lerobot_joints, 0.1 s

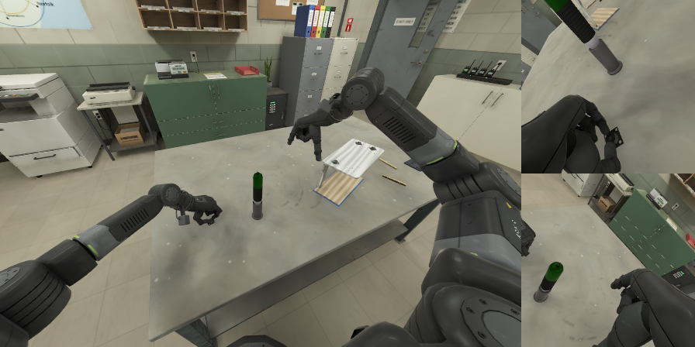R joints 79 72 -48 106 83 -83 16, 472 -361 1091, 1 0 -100, 97 26 1, 71, tips 15 -12 123, 15 105 124, 6 43 74, -10 40 66, -21 39 60. L joints 71 13 -82 60 94 -51 -41, 552 -39 793, 0 0 -100, -20 98 0, 5, tips 18 -32 107, 18 -60 108, 7 -44 66, -10 -41 59, -21 -41 53. Torso joints 276. Base. Head -24 36. Camera 99 -39 1377, 70 -33 -63, -41 -91 2
{"right_j1.pos": 79.4, "right_j2.pos": 72.0, "right_j3.pos": -48.2, "right_j4.pos": 105.9, "right_j5.pos": 83.0, "right_j6.pos": -83.2, "right_j7.pos": 16.2, "right_grip.pos": 74, "right_thumb_x.pos": 15.1, "right_thumb_y.pos": -12.3, "right_thumb_z.pos": 123.0, "right_index_x.pos": 15.1, "right_index_y.pos": 105.2, "right_index_z.pos": 123.8, "right_middle_x.pos": 6.1, "right_middle_y.pos": 43.2, "right_middle_z.pos": 74.1, "right_ring_x.pos": -9.9, "right_ring_y.pos": 39.8, "right_ring_z.pos": 66.4, "right_little_x.pos": -21.3, "right_little_y.pos": 38.6, "right_little_z.pos": 60.3, "left_j1.pos": 71.4, "left_j2.pos": 12.6, "left_j3.pos": -82.1, "left_j4.pos": 60.1, "left_j5.pos": 93.6, "left_j6.pos": -51.4, "left_j7.pos": -41.0, "left_grip.pos": 5, "left_thumb_x.pos": 17.8, "left_thumb_y.pos": -32.1, "left_thumb_z.pos": 106.6, "left_index_x.pos": 18.0, "left_index_y.pos": -59.9, "left_index_z.pos": 108.2, "left_middle_x.pos": 6.7, "left_middle_y.pos": -44.2, "left_middle_z.pos": 66.0, "left_ring_x.pos": -10.2, "left_ring_y.pos": -41.5, "left_ring_z.pos": 58.9, "left_little_x.pos": -21.3, "left_little_y.pos": -40.8, "left_little_z.pos": 53.5, "t1.pos": 276.1, "forward.pos": 0.0, "left.pos": 0.0, "turn_left.pos": 0.0, "pan.pos": -24.4, "tilt.pos": 36.5}

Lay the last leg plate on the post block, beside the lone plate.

{"right_j1.pos": 79.4, "right_j2.pos": 72.0, "right_j3.pos": -48.2, "right_j4.pos": 105.9, "right_j5.pos": 82.9, "right_j6.pos": -83.1, "right_j7.pos": 16.2, "right_grip.pos": 74, "right_thumb_x.pos": 14.9, "right_thumb_y.pos": -11.9, "right_thumb_z.pos": 123.1, "right_index_x.pos": 15.9, "right_index_y.pos": 105.6, "right_index_z.pos": 124.2, "right_middle_x.pos": 6.3, "right_middle_y.pos": 43.8, "right_middle_z.pos": 74.6, "right_ring_x.pos": -9.9, "right_ring_y.pos": 39.9, "right_ring_z.pos": 66.4, "right_little_x.pos": -21.3, "right_little_y.pos": 38.6, "right_little_z.pos": 60.2, "left_j1.pos": 74.9, "left_j2.pos": 14.3, "left_j3.pos": -81.3, "left_j4.pos": 64.4, "left_j5.pos": 93.6, "left_j6.pos": -54.4, "left_j7.pos": -36.8, "left_grip.pos": 0, "left_thumb_x.pos": 18.7, "left_thumb_y.pos": -38.2, "left_thumb_z.pos": 103.5, "left_index_x.pos": 19.1, "left_index_y.pos": -54.2, "left_index_z.pos": 105.9, "left_middle_x.pos": 6.7, "left_middle_y.pos": -45.1, "left_middle_z.pos": 64.0, "left_ring_x.pos": -10.3, "left_ring_y.pos": -42.4, "left_ring_z.pos": 57.0, "left_little_x.pos": -21.3, "left_little_y.pos": -41.3, "left_little_z.pos": 52.0, "t1.pos": 276.2, "forward.pos": 0.0, "left.pos": 0.1, "turn_left.pos": 0.0, "pan.pos": -24.3, "tilt.pos": 36.5}
